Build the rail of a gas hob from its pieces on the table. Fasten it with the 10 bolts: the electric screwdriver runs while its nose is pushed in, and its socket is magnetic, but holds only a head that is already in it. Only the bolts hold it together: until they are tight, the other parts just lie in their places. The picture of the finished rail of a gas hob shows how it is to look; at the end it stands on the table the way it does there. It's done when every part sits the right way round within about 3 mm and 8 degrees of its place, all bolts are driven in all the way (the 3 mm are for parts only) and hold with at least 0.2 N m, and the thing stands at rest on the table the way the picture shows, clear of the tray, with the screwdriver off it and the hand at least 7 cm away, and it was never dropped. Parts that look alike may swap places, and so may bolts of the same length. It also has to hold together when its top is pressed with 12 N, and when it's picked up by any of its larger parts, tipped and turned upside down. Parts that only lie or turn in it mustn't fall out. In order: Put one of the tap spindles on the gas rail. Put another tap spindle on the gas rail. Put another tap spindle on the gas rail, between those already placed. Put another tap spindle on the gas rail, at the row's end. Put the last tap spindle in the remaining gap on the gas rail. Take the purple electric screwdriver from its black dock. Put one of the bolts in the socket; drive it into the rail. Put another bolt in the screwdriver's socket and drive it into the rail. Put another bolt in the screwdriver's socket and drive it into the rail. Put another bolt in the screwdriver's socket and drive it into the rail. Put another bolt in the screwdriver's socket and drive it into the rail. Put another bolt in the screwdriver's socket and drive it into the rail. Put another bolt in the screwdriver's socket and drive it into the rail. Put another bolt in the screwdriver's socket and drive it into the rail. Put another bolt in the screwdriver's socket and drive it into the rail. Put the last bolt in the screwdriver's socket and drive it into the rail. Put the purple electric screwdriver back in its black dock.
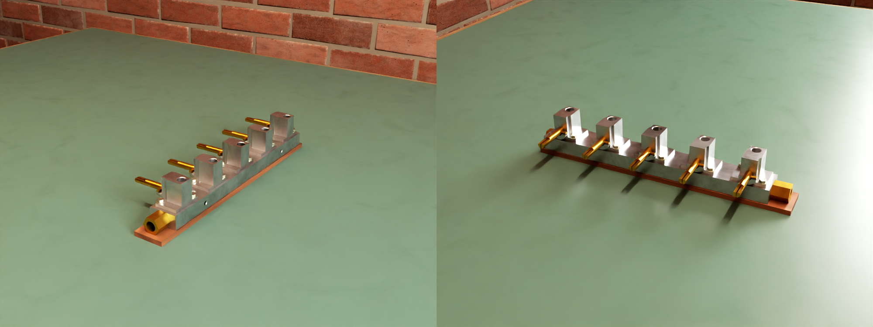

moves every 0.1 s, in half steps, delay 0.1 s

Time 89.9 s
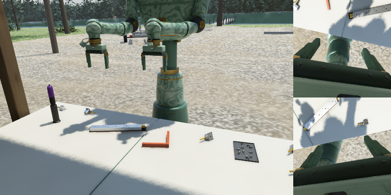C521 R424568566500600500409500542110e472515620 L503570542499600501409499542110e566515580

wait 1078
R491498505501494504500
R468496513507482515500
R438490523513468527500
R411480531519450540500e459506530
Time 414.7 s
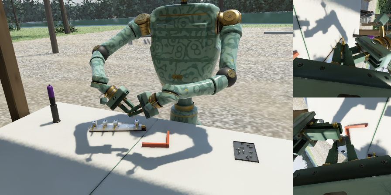C521 R478608491572566481434575507019e429549570 L472604482417549525465418545007e584570497

hold
hold
hold
L501500502
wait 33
L501500502500500500519
hold
hold
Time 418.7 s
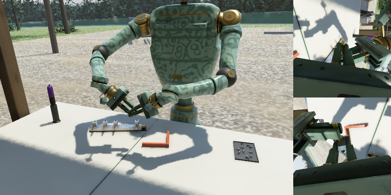C521 R478608491572566481434574507019e429549570 L472604482417549525465418545008e584570497

hold
L502496499
L511490496
L527486493499500498500
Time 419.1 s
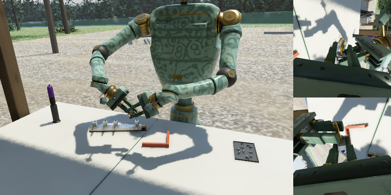C521 R478608491572566481434575507019e429549570 L472604482417549525465418545025e584570497

L548484486497500491500
R499498504501500502500 L563484481494500481500
R496496518504498507500 L574494476493500473500
R489496537509496514500 L579506472491500467500
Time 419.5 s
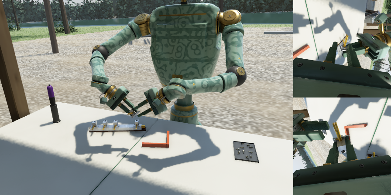C521 R478608492572567481433574507019e429548570 L483601479422558523457423548025e593568493

R481502557514492523500 L583516471491502465500
R476508569518490528500 L583520471491502465500
R475514571520488529500 L583524471491500465500
R477522571520488529500 L582526469490500463500
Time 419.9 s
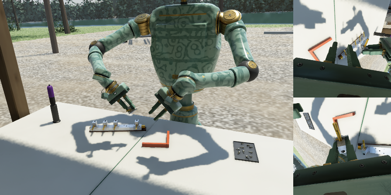C521 R473609504559580493421560510019e424543574 L501605473439577518440440552025e602561486

R476530567521490531500 L584528468490502463500
R475534565521490531500 L584530468491502465500
R476540563521490531500 L582530469491500465500
R479546557519490532500 L583530471490500463500
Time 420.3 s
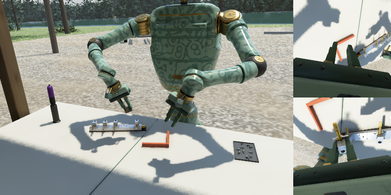C521 R468616518540591509408539511019e422539576 L518611466461591512427461556025e608555483

R480550553519488532500e508502479 L582530469490500463500
R480554549519490532500 L580530469491500465500
R482558540518490530500 L573526472490500470500
R485558530518490528500 L560520478492500475500
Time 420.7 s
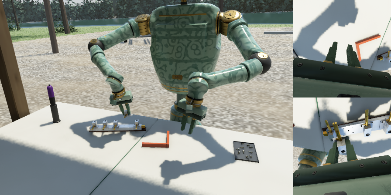C521 R463627529516596525401515508019e423540572 L536618459485599505420485558025e611551481

R490554520514492523500 L546514485496500480500
R494546508507496515500 L532510487497500484500
R499534503 L521508493497500491500
R501524502501500502500 L512504498498500494500
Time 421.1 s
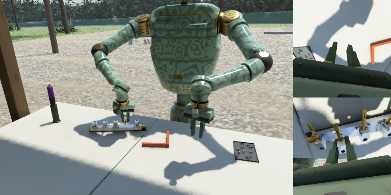C521 R461638533502594534400500504019e429545565 L544621456498600502419498559025e612550480

R500514500 L506502500
R500508500
hold
hold
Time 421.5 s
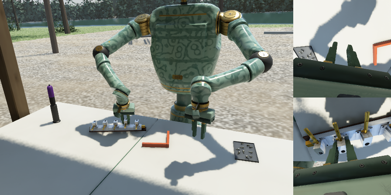C521 R461642533501594534400500504019e431548565 L546622456500600501419499559025e612550480

hold
hold
R500500500
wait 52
R501502502
R501506502
R501506502
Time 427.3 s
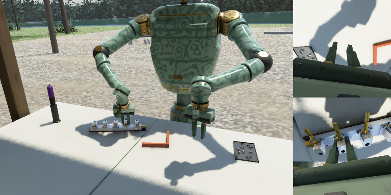C521 R461642533501594534400500504019e431548565 L546622456500600501419499559025e612550480

R500502500
R502500499
R503500501
R501500502
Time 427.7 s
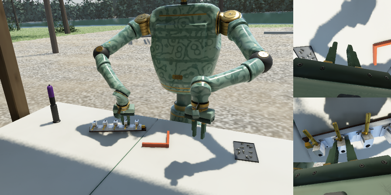C521 R461643533501594534400500504019e431549564 L546622456500600501419499559025e612550480

R499500503
R500502500
hold
R500502500
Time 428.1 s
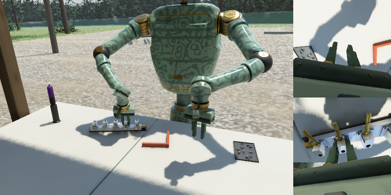C521 R461643533501594533400500504019e431549565 L546622456500600501419499559025e612550480

hold
hold
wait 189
R501502502500500500515
hold
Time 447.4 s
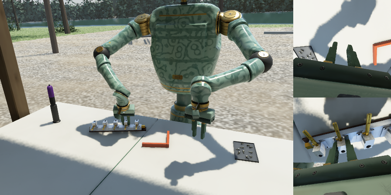C521 R461643533501594534400500504019e431549564 L546622456500600501419499559025e612550480

R500498500
R500488500
R499474498
R497456497496500499500
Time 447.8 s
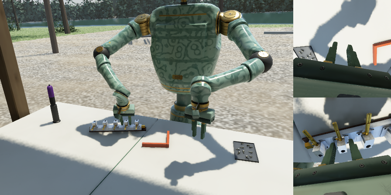C521 R461643533501594534400500504034e431548564 L546622456500600501419499559025e612550480

R492440496490500501500
R475434508484500501500
R457432523477500501520
R442440534473500501500
